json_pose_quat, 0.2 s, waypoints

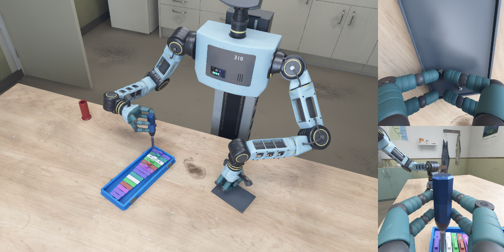R 387 -215 192, 17 98 -4, 99 -17 -1, 20, tips 19 -17 128, 19 19 131, -19 20 130, -19 -17 129. L 389 138 -3, -3 -6 -100, 89 -46 0, 6, tips 19 11 109, 19 -11 109, -19 -11 109, -19 11 109. Base. Camera 1144 276 987, -68 -29 -67, -42 91 3
{"right": {"position": [0.387, -0.215, 0.192], "rotation": [0.446, -0.554, -0.464, -0.528], "gripper": 0.020, "thumb": [0.019, -0.017, 0.128], "index": [0.019, 0.019, 0.131], "middle": [-0.019, 0.020, 0.130], "ring": [-0.019, -0.017, 0.129]}, "left": {"position": [0.389, 0.138, -0.003], "rotation": [0.019, 0.854, 0.519, -0.032], "gripper": 0.006, "thumb": [0.019, 0.011, 0.109], "index": [0.019, -0.011, 0.109], "middle": [-0.019, -0.011, 0.109], "ring": [-0.019, 0.011, 0.109]}, "base": [0.000, 0.000, 0.000]}

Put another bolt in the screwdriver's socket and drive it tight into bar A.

{"right": {"position": [0.387, -0.215, 0.202], "rotation": [0.448, -0.553, -0.463, -0.528], "gripper": 0.006, "thumb": [0.019, 0.005, 0.118], "index": [0.019, -0.018, 0.108], "middle": [-0.019, -0.017, 0.108], "ring": [-0.019, 0.017, 0.109]}, "left": {"position": [0.389, 0.139, -0.005], "rotation": [0.018, 0.854, 0.520, -0.033], "gripper": 0.007}}
